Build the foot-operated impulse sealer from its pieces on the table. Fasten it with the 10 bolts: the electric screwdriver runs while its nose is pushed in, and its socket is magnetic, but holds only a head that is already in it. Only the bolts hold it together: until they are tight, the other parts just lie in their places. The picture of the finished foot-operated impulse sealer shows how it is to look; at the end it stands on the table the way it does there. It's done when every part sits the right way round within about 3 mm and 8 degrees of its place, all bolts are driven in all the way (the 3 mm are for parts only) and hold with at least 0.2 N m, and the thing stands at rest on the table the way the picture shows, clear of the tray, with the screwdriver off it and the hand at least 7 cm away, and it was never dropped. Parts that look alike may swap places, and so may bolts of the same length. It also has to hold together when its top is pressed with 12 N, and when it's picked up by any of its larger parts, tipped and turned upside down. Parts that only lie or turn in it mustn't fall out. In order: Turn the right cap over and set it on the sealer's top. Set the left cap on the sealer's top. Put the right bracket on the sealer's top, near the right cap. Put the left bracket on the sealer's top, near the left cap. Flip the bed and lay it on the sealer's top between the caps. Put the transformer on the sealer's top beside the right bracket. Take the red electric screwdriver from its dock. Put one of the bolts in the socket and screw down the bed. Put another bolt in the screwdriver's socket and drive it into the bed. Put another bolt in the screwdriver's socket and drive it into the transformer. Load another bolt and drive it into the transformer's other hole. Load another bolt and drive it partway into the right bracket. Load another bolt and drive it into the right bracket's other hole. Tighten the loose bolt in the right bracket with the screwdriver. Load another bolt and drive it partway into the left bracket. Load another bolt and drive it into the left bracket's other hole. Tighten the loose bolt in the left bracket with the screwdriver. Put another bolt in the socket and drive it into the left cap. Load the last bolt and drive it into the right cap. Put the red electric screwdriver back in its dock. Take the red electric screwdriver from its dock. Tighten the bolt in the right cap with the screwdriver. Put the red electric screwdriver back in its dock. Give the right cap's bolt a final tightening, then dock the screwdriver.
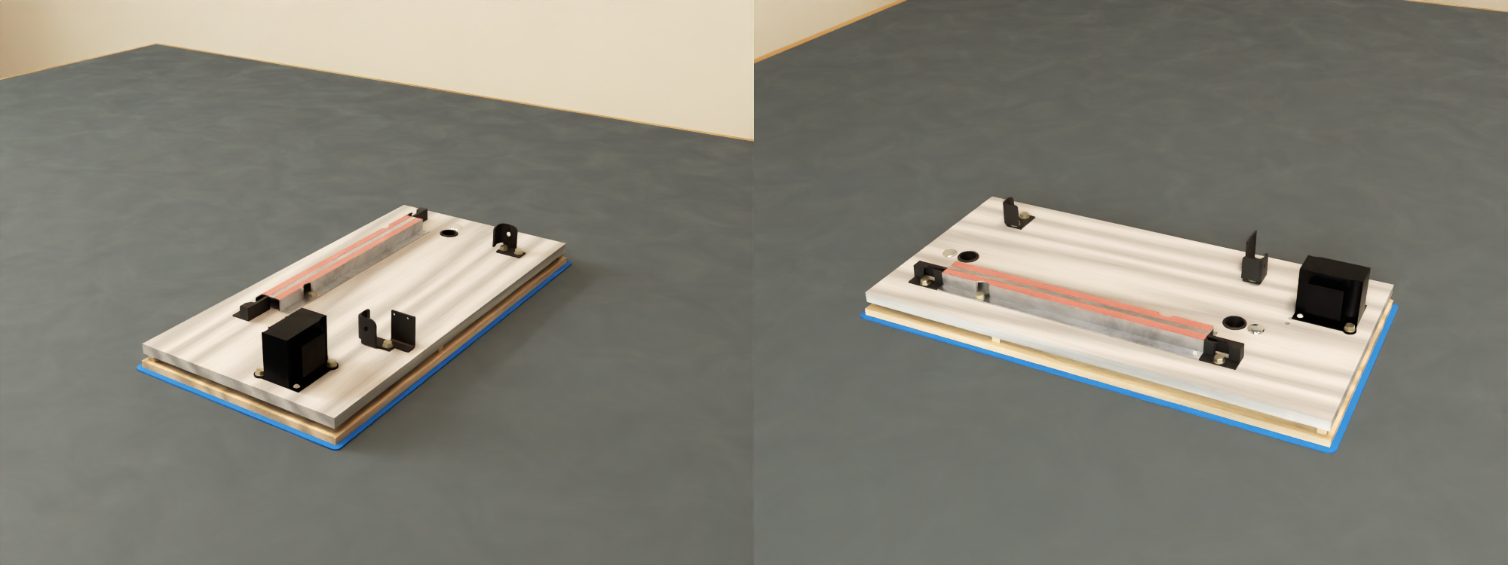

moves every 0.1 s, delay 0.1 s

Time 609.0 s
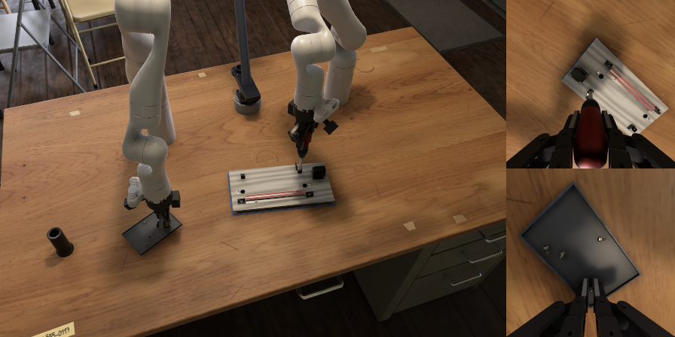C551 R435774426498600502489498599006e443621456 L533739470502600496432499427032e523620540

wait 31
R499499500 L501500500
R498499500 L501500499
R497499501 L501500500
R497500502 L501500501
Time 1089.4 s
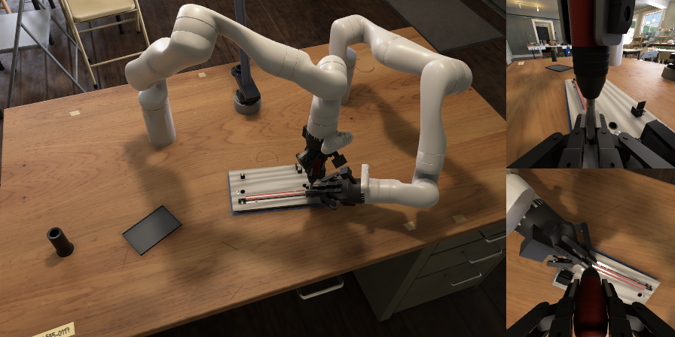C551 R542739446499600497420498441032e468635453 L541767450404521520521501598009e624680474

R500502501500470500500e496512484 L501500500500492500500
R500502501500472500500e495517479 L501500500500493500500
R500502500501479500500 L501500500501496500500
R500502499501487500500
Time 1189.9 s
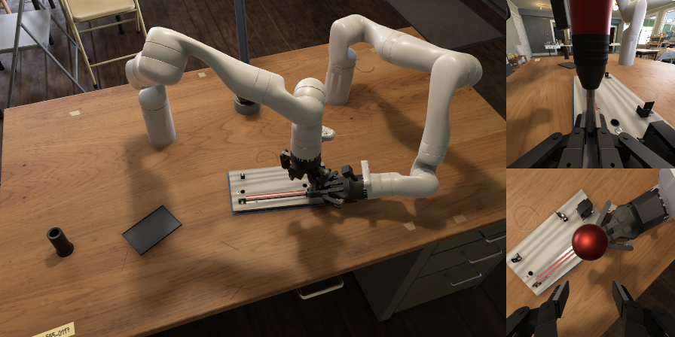C551 R535737434509599509585497448062e454638442 L542769449403521508508500600009e631679478

R508502514495500503500
R509504516
R510503516
R507503513
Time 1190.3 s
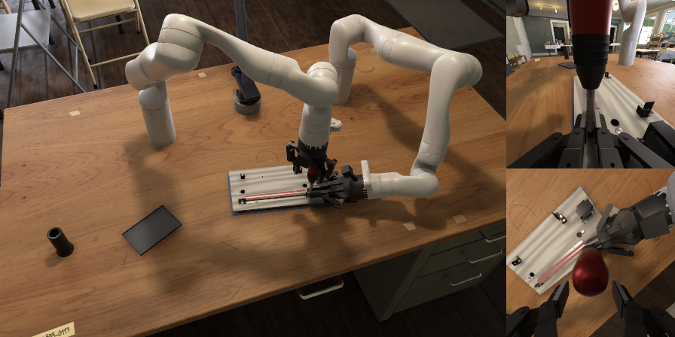C551 R539738440503600501586497448062e462636448 L542769449403521508508500600009e631679478

R506502512
R506501512
R506500510
R505500507
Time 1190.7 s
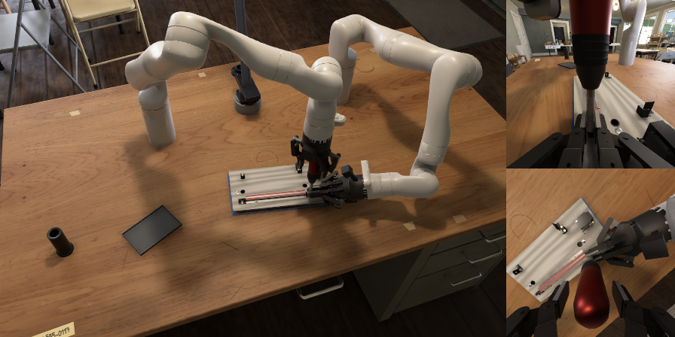C551 R542739445503600501586497448062e465636450 L542769449403521508508500600009e631679478

R503501503
hold
hold
hold
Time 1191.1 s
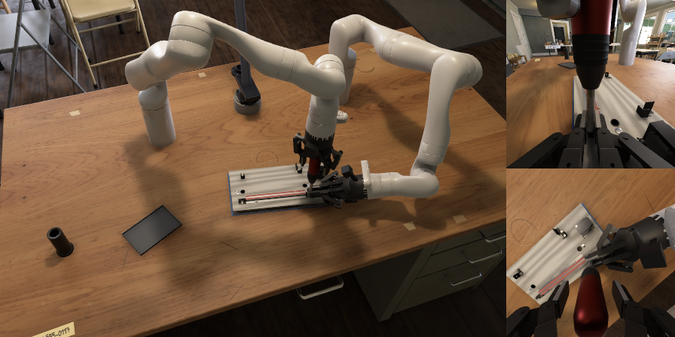C551 R543739447503600501586497448062e466636450 L542769449403521508508500600009e631679478

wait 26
R500500500500500500460
R500500500500500500460
R500500500500500500460
R500500500500500500460
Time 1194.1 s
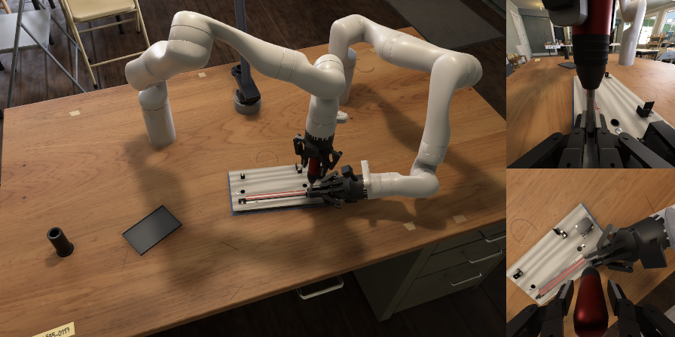C551 R543739447503600501586497448039e466636450 L542769449403521508508500600009e631679478

R500500500500500500468
hold
hold
hold
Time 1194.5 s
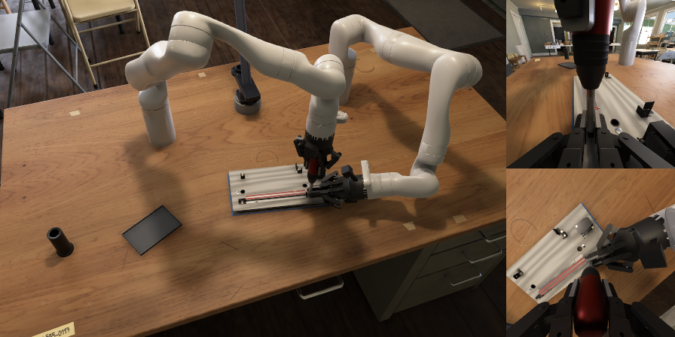C551 R543739447503600501586497448032e466636450 L542769449403521508508500600009e631679478

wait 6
L501499500500500500521
hold
hold
L501500500
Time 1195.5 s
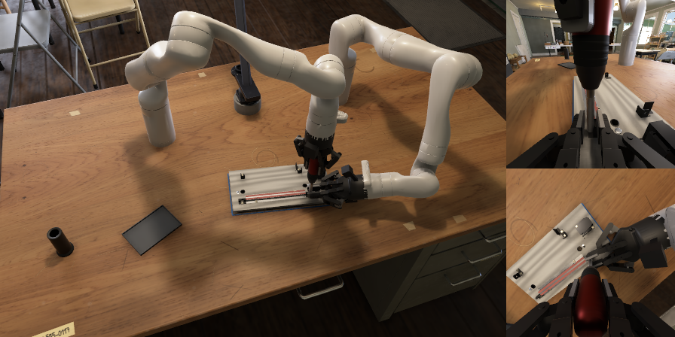C551 R543739447503600501586497448032e466636450 L542769449403521508508500600028e631679478

hold
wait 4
L501499500
L502499500
L506498500
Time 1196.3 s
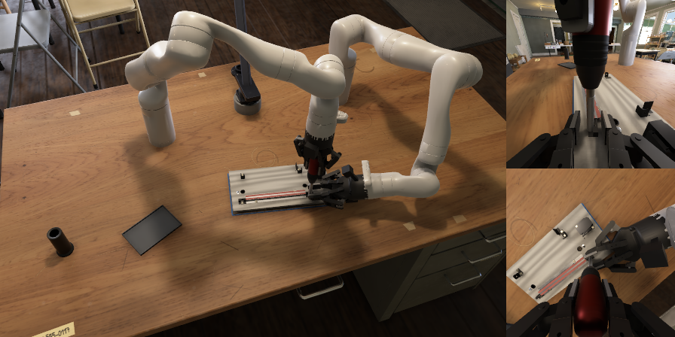C551 R543739447503600501586497448032e466636450 L542769450403521508508500600031e631679478

R500499500 L509497500
R501497500 L513496499
R500494500 L514495499
R500488499 L515495499
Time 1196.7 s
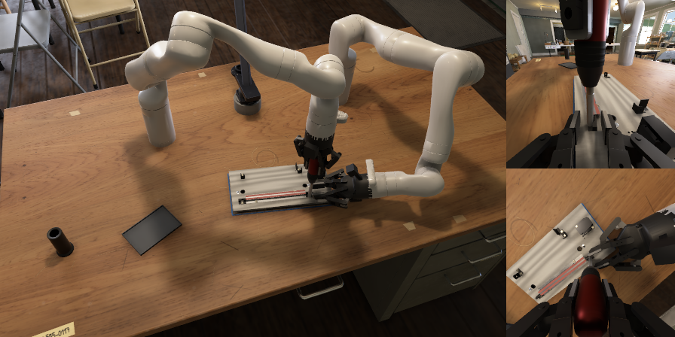C551 R543739447503600501586497448032e466636450 L546768449403521508508500600031e632678479

R500483499 L513495500
R499483498 L510496500
R499485498 L507498499
R499488498
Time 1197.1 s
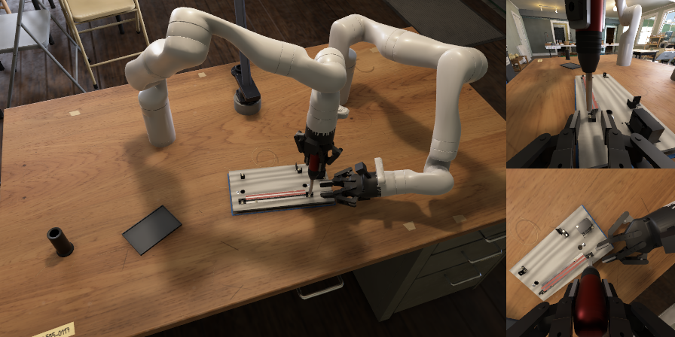C551 R543733446503600501586497448032e465634452 L551766449403521508508500600031e635677481

R500492498
R500496499
hold
hold
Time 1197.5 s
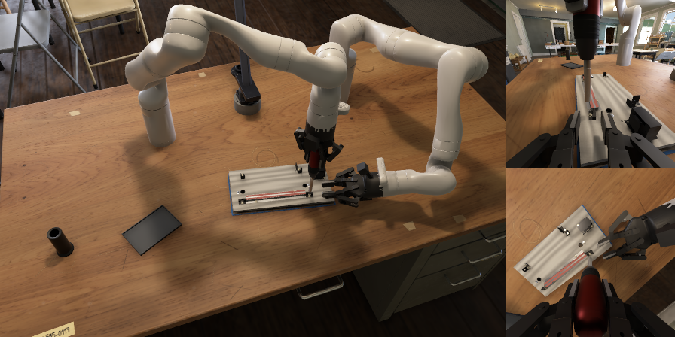C551 R543730446503600501586497448032e464633452 L552766449403521508508500600030e635677481

hold
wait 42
R498497500
R495494499500503500500
R489489497500507500500
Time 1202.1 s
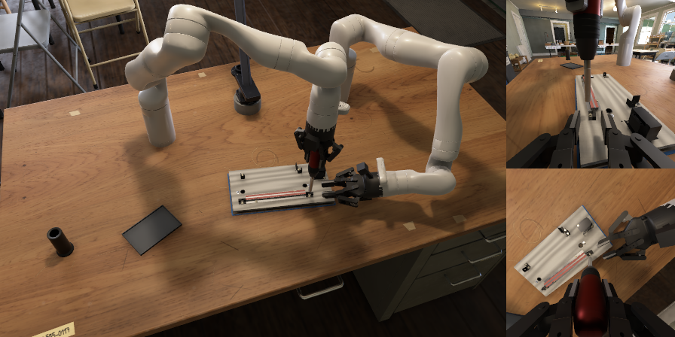C551 R542730446503600501586498448032e464633452 L552766449403521508508500600031e635677481

R481485494500510500500
R472483492500514500500
R464483491500517500500
R458484489500518500500
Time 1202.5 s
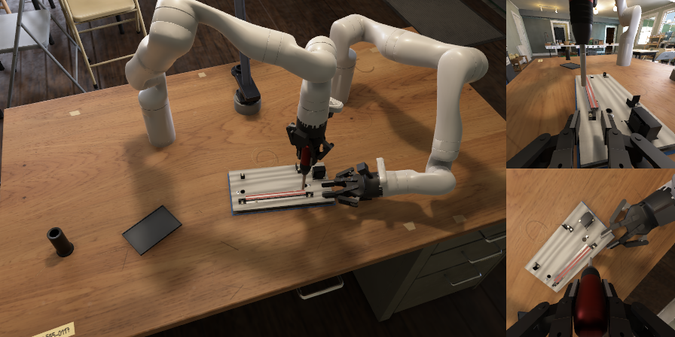C551 R534724444504600500577497436032e457628454 L552766449403521508508500600031e635677481

R455485488501519500500e462481509
R455487488501519500500
R455490489501519501500
R455491489500519501500
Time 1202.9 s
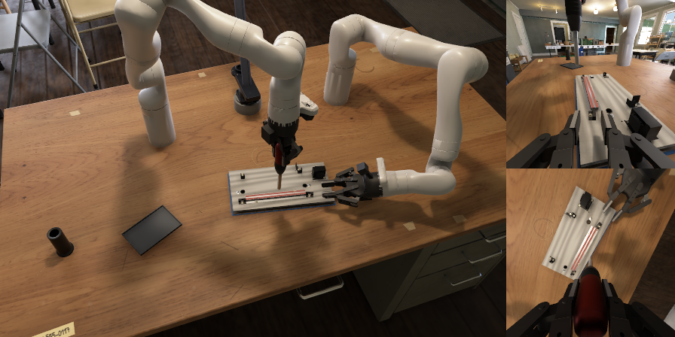C551 R516719439504600500556497418032e441619460 L552766449403521508508500600031e635677481

R455492489500519501500
R456492489500519500500
R455493489500519500500
R454494489500519500500
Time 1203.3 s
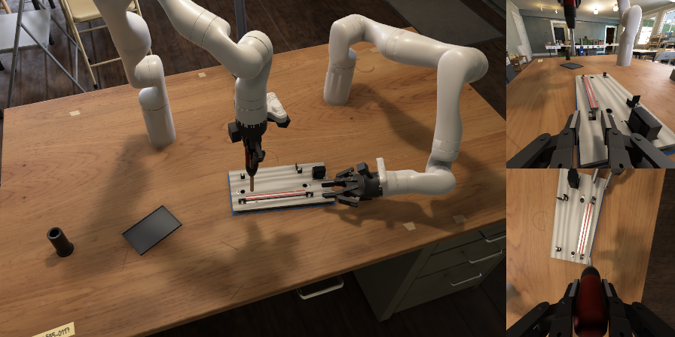C551 R496715434503600498531498405032e428612469 L552766449403521508508500600031e635677481

R452494489500519501500
R452494489501519501500
R453495489501519500500
R454496489500519500500
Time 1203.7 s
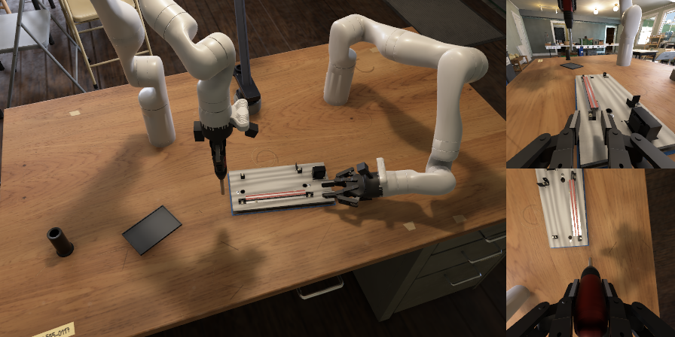C551 R475713430503600498503498400032e419607480 L552766449403521508508500600031e635677481

R454496489500519501500
R454495489500519501500
R453496489500519500500
R454495488500519500500e490498511
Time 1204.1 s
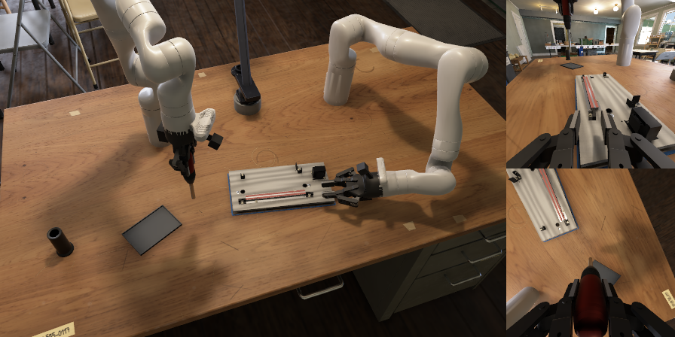C551 R455712426502600498474498403032e414604488 L552766449403521508508500600031e635677481

R454496488500519501500
R455496487500519501500
R455496488500519501500
R454497489500519500500
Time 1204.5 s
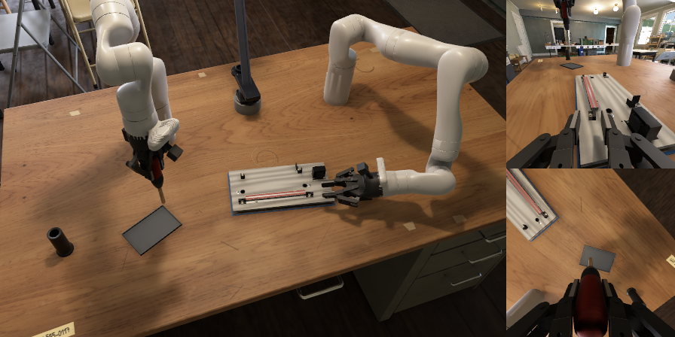C551 R435710421501600497448498415032e411604492 L552766449403521508508500600031e635677481

R454498489500519500500
R454498488500519501500
R455499489500519501500
R454500489500519500500
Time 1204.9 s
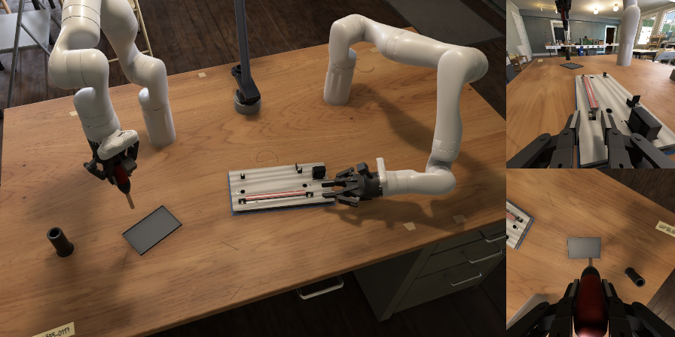C551 R415709416500600497426498433032e408604491 L552766449403521508508500600031e635677481

R454500488499519500500
R454500488499519501500
R455501488500519501500
R456502488500519500500e482508485
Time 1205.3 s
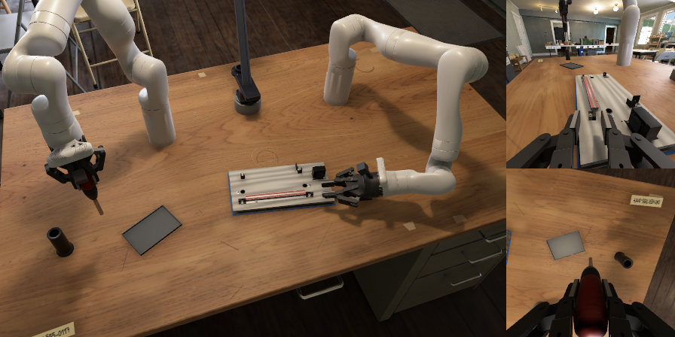C551 R395709412499600497410498456032e403606488 L552766449403521508508500600031e635677481

R456503488500518500500
R458504489500517501500
R462506491500516501500
R469508493499514500500
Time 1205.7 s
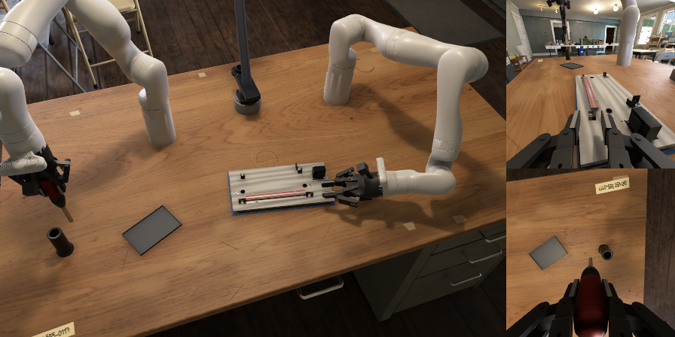C551 R376711408498600498402498482032e396609481 L552766449403521508508500600031e635677481

R477508494499511500500
R485507495500507501500
R490504497500504501500
R495502499500503500500
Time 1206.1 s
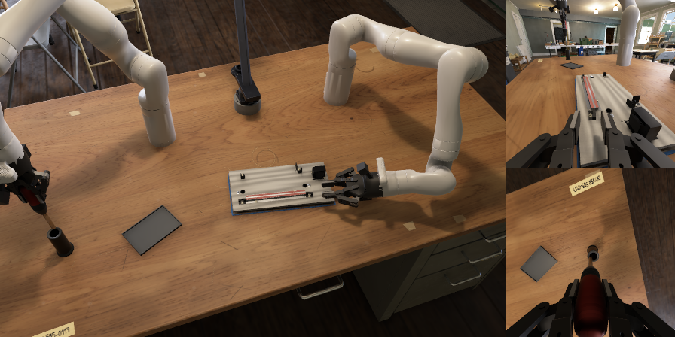C551 R365715405498600498400498499032e392612477 L552766449403521508508500600031e635677481

hold
R500500500500500500500
hold
hold
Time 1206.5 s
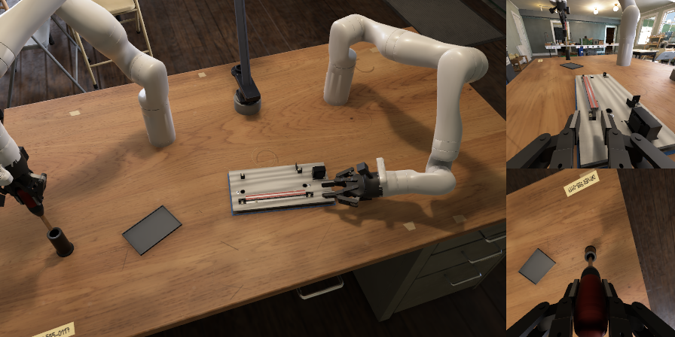C551 R364715405497600498400497502032e391613476 L552766449403521508508500600031e635677481

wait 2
R500500500
R500504500
R501510501
R501517501
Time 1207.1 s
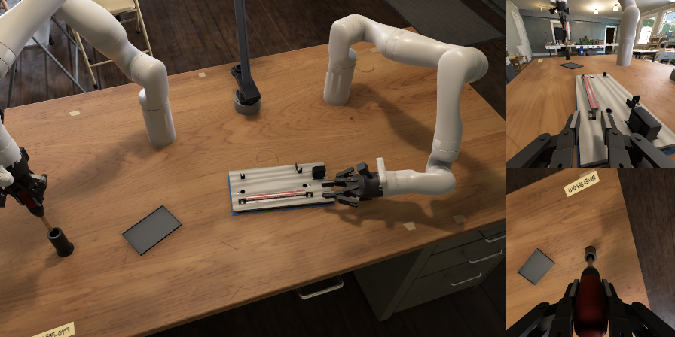C551 R364717405497600498400497502032e391613476 L552766449403521508508500600031e635677481

R500522500
R499528500
R499532500
R500532500
